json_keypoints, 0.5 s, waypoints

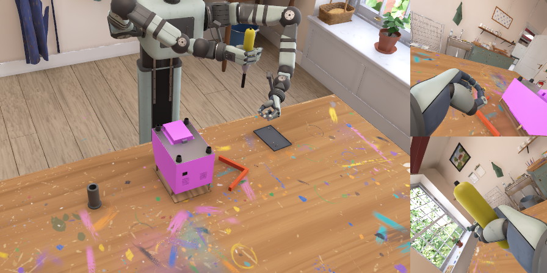R 553 148 482, 1 100 5, 100 -2 1, 0, tips 12 46 97, 18 39 104, 4 34 101, -10 35 101. L 555 193 196, 15 -94 -32, -99 -15 -1, 0, tips 15 -35 90, 16 -45 91, 6 -38 52, -8 -36 47. Base. Camera 1753 -579 1218, -71 32 -63, 37 93 7
{"right": {"points": [551.0, 27.7, 476.7, 542.8, 147.7, 482.3, 562.8, 147.4, 482.6], "thumb": [11.7, 46.0, 97.3], "index": [17.6, 39.3, 103.7], "middle": [4.0, 33.5, 100.9], "ring": [-10.3, 35.4, 100.5]}, "left": {"points": [536.9, 305.6, 234.3, 544.7, 191.7, 195.9, 564.5, 194.8, 196.1], "thumb": [15.1, -34.6, 89.8], "index": [16.0, -44.7, 91.1], "middle": [5.6, -37.9, 52.4], "ring": [-8.2, -35.7, 47.0]}, "base": [0.0, 0.0, 0.000]}

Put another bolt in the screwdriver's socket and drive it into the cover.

{"right": {"points": [550.6, 27.6, 478.0, 542.2, 147.6, 483.0, 562.6, 147.3, 483.3], "thumb": [17.7, 64.0, 86.4], "index": [15.7, 22.0, 93.9], "middle": [4.6, 31.6, 99.6], "ring": [-9.9, 33.8, 99.9]}, "left": {"points": [542.4, 295.8, 225.0, 555.3, 177.1, 209.6, 575.0, 180.9, 209.7], "thumb": [15.3, -39.3, 87.4], "index": [16.8, -40.2, 88.6], "ring": [-8.1, -34.9, 47.7]}, "base": [0.0, 0.1, 0.000]}
